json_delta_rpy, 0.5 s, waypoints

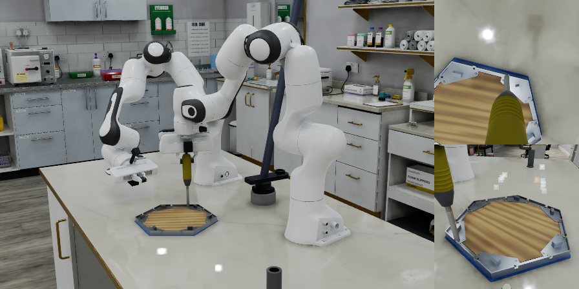R 429 -213 105, -20 94 -26, 98 21 0, 2. L 296 -75 198, -1 -3 -100, -97 26 0, 34. Camera 1062 1659 707, -45 -86 -23, -89 46 -2

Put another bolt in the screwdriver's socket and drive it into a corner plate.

{"right": {"position": {"x": 0.1, "y": 0.1, "z": 0.0}, "grip": 0.00}, "left": {"position": {"x": -0.3, "y": -0.1, "z": -1.1}, "rotation": {"roll": 0.1, "pitch": -0.2, "yaw": 0.0}, "grip": 0.34}}
